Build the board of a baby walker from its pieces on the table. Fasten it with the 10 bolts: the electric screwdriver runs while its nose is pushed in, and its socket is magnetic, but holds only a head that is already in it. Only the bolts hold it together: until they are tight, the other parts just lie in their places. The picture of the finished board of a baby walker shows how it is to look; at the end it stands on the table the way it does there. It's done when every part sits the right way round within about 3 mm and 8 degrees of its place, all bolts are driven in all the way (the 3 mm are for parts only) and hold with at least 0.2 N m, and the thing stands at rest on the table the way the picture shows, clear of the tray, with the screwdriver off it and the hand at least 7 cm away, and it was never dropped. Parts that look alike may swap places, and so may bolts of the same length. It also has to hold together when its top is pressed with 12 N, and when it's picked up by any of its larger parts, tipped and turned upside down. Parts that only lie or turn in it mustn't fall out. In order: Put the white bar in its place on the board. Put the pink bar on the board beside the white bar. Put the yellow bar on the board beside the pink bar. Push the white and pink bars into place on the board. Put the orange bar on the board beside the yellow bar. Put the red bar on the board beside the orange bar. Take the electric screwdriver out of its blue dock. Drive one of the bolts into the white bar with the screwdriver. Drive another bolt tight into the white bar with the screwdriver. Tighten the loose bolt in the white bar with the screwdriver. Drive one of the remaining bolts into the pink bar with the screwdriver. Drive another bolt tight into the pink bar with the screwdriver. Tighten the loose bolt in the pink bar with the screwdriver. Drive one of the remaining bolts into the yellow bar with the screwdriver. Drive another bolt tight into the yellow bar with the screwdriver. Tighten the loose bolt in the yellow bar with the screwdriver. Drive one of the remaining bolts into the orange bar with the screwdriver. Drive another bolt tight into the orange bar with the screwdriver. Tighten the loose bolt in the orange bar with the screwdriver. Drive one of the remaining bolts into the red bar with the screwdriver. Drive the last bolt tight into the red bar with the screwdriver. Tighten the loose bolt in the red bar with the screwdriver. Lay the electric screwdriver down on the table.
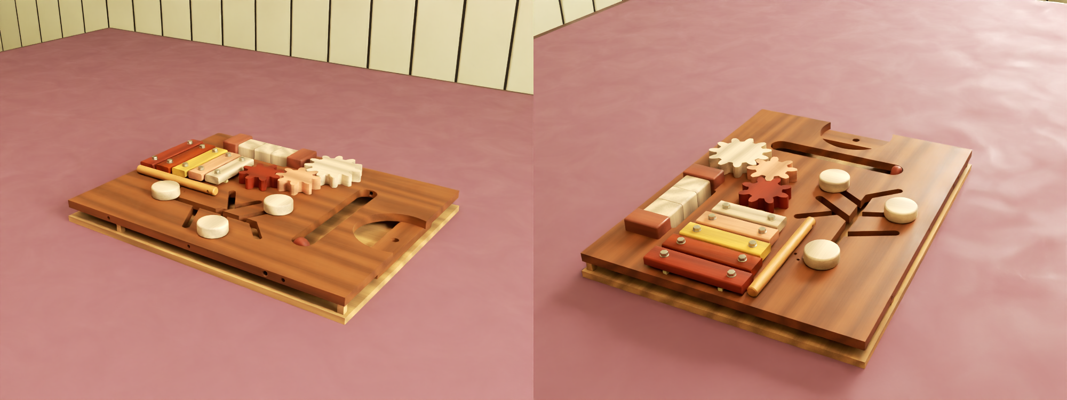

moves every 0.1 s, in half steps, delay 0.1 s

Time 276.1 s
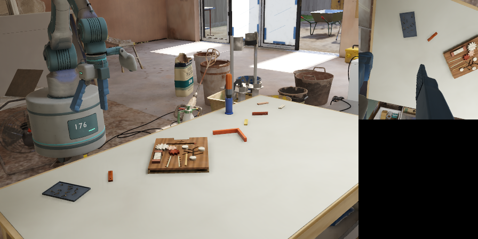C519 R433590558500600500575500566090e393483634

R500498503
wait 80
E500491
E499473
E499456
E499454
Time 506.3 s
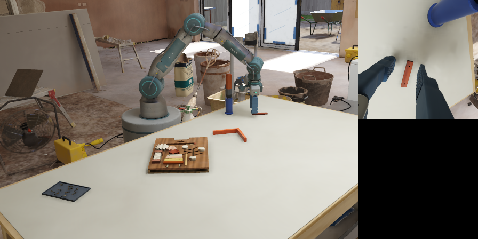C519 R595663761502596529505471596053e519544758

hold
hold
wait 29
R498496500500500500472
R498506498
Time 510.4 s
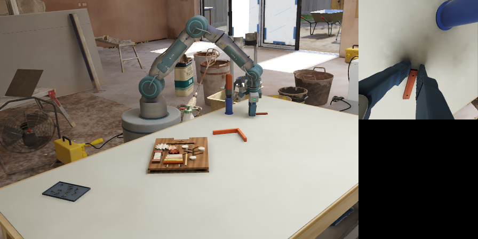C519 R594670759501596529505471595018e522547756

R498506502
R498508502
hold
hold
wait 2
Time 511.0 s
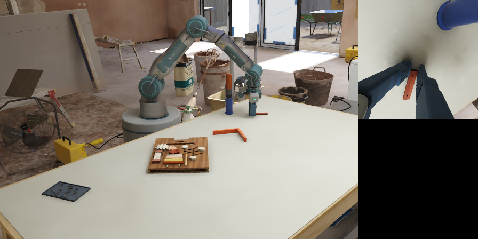C519 R594671759501596529505471596017e523547756

hold
R498508504
R498510504
hold
R498510504502500500495
hold
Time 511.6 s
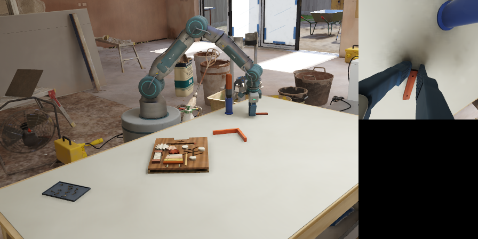C519 R594671759502596529505471596017e523547756

hold
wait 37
R498508504
R498504506
R502494502
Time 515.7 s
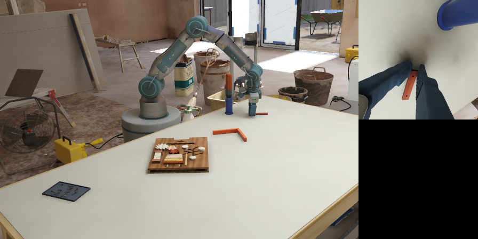C519 R594671759502596530505470595016e523547756

R508476496
R517458481
R534446460
R549448441
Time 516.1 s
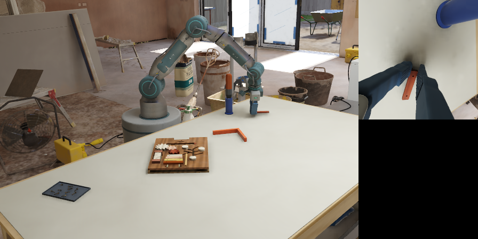C519 R597665757501596529505470595016e522547755

R558452431
R562456427
R564458425
R564462425
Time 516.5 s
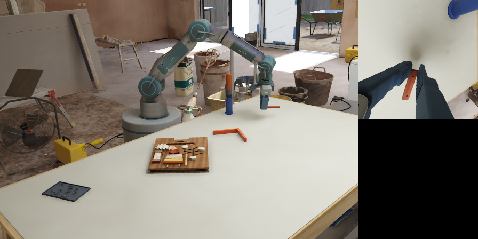C519 R611655742501595530505470595016e528555747

R562466429
R545472440
R506480454
R466486460
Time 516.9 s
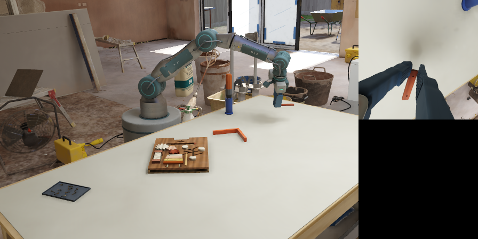C519 R622649727501595530505470595016e534564741

R440492453
R427496442
R420498434
R416498432
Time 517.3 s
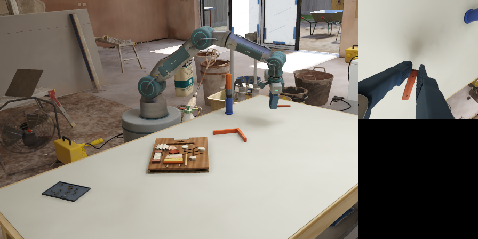C519 R609648716502595530505470595016e525556736

R414496432
R414496432
R416496432
R416498434
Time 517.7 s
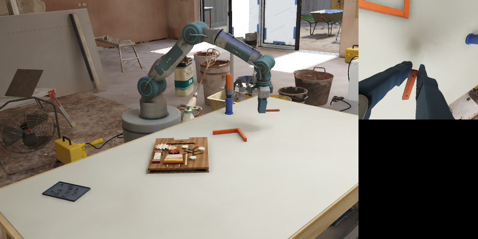C519 R594648703502595530505470595016e518552732

R416498434
R416498432
R416496432
R416496432
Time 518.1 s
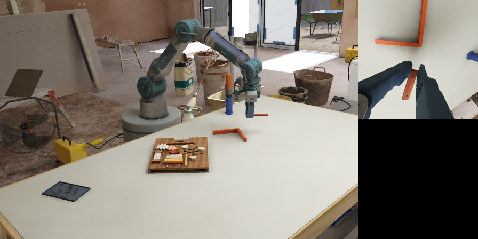C519 R574648687502595530505470595016e507548725

R416498432
R416498432
R418498432
R418496432
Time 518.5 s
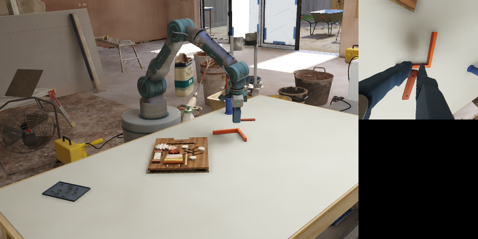C519 R556648672502595530505470595016e499547719

R418498432
R416498434
R416500434
R416498434
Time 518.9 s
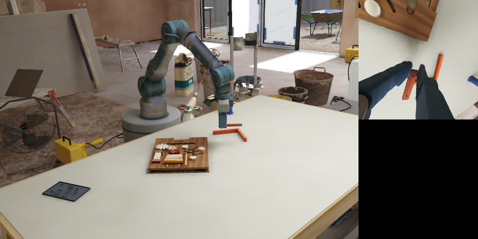C519 R539648657502595530505470595016e491548712

R418498434
R418498434
R418498434
R418498432498502500500
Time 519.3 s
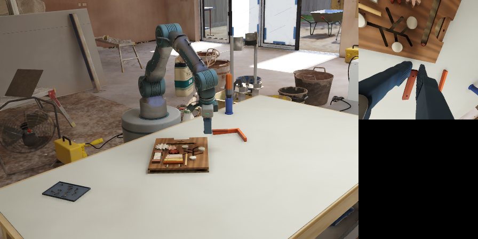C519 R523648644502595530505470595016e486551706

R418498434
R418498435
R420498435
R420498435
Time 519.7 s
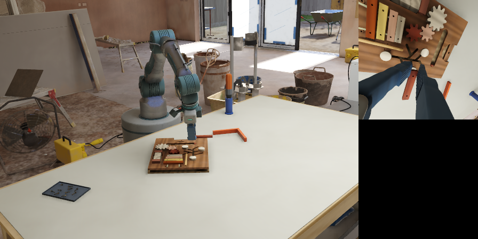C519 R505648630503595530506470595016e479557698

R420500433
R420502433
R420508435
R426518440
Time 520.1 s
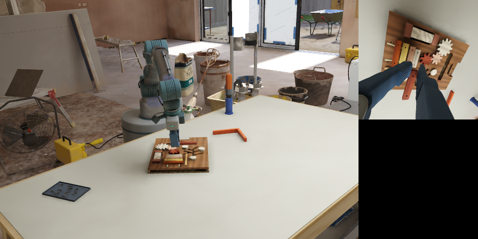C519 R486649613503596529506470595016e469570685

R435532448
R449542459
R471546478
R490538495
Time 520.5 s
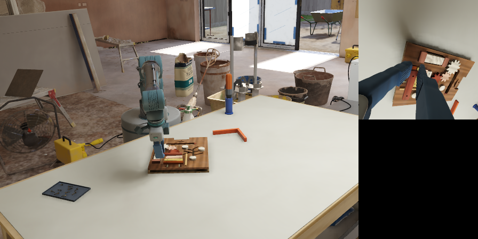C519 R473656602503596530506470595016e465584677

R498518502
hold
hold
hold
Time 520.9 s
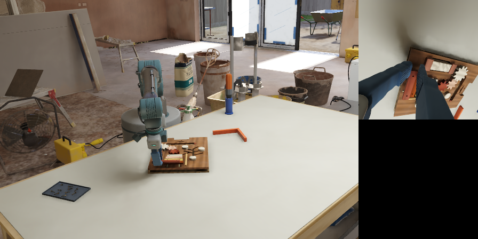C519 R472660601502596529506471596016e464585677

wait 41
R500502504
R498512504
R498516504500498500500
R498516504
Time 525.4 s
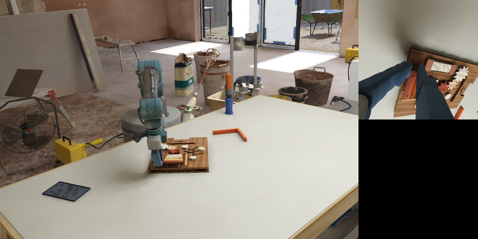C519 R472662602502596529505471595016e464586677

R500510506
R500504506500500500514
R500500504500500500504
hold
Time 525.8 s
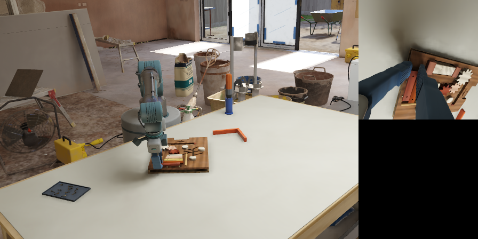C519 R472664602502596529505471595019e464586676

hold
R500498504498500500504
R500496504
R500496506500500500500
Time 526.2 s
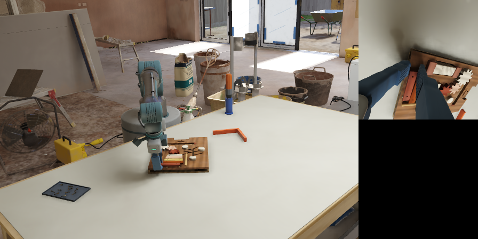C519 R472665602502596529505471596020e464585677

R488496505
R470496506
R470496500492500500500
R486494495482500501500
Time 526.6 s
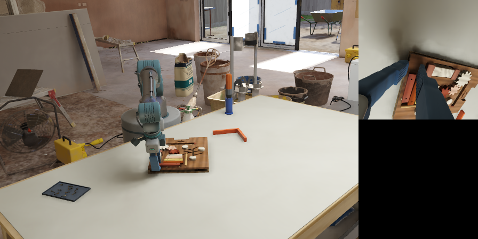C519 R468665602502596529505471596024e462583678

R498494492474500501500
R499494490472500501500
R499496490472502501500
R499496488474502501500
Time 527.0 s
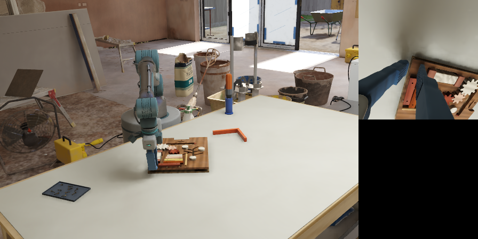C519 R467664600502599511505489599024e462570684

R500494492480500501500
hold
hold
hold
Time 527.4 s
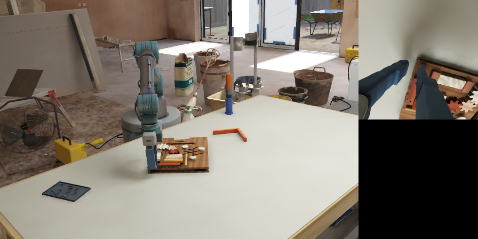C519 R467664598501600500506500600024e462566687

hold
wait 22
R504496504
R510496503
R516496501
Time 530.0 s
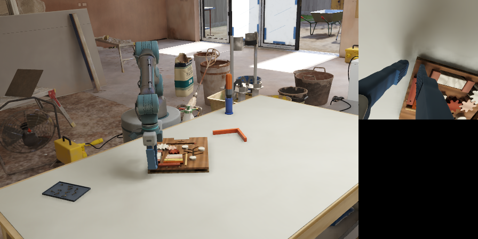C519 R468664598501600500506500600024e463566688

R516496501
R516498501
R516498503
R512498503
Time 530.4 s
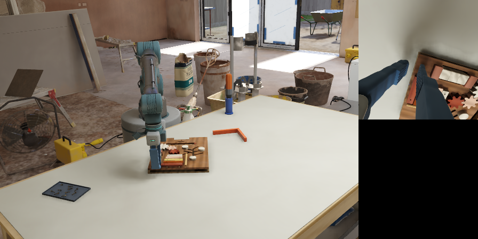C519 R472664598501600500506500600024e464566687

hold
hold
R500496502
hold
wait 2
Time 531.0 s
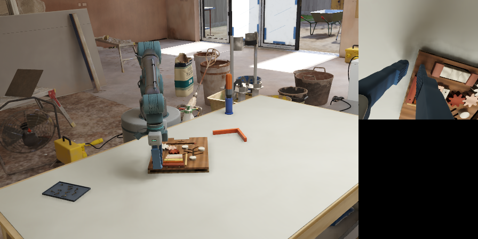C519 R472664598501600500506500600024e465566687

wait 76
R498496502
R494492502
R492486502
R494480502
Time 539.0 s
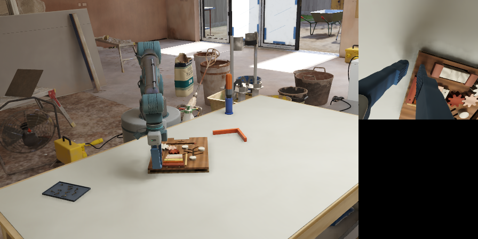C519 R471663598501600500506500600024e464566688

R498476504
R500470504500500502534
R500460502498498502500
R502446504498496502500
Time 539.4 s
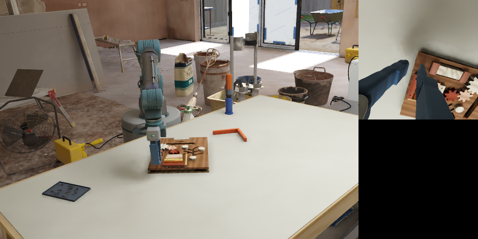C519 R471658598500600500506500600024e464564688

R502426508496494506500
R505408512494490510500
R509398520492488510500
R512394528492488510500
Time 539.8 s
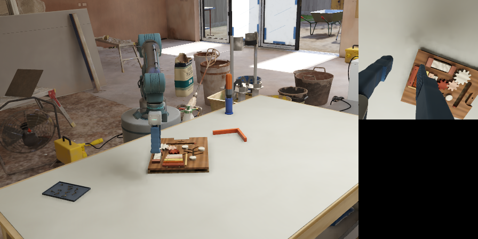C519 R472639600495600495498505600058e466556696

R516394536492488512500
R521398543494486512500
R527406552493486512500
R531412561493488511500
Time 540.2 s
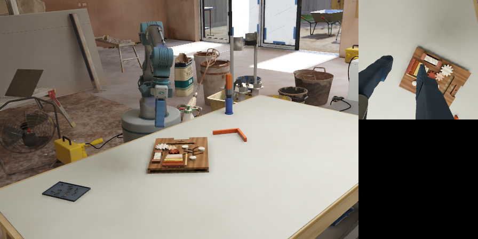C519 R477618609487599489488510599058e469544709

R535420568493488511500
R535426575493486511500
R537434580494486511500
R540440586494488511500
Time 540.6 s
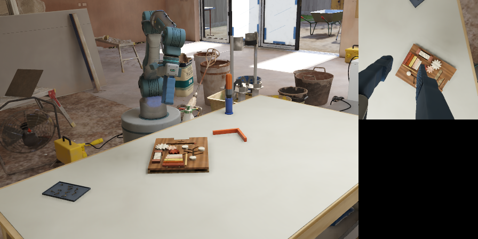C519 R484603624481596481477514596058e470533727

R543448588493488513500
R544452590493488513500
R544458591493488511500
R543462594495488511500
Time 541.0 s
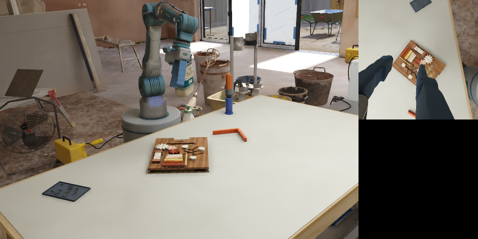C519 R492594640475593474468517593058e470528741

R545466596495488511500
R548470594495486511500
R549476594494486511500
R547480594494488511500
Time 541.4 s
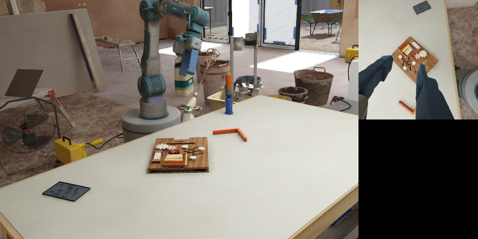C519 R503587663469589465456519588058e466524760

R547482595494488510500
R547484597494488510500
R547486599493488510500
R548490597495488511500
